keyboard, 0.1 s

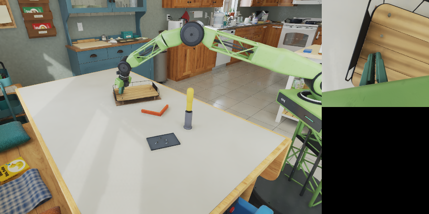R -292 565 1284, -28 93 22, 60 -1 80, 6. Base. Camera 600, 0 47 89, 100 1 0

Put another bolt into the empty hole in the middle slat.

> z14
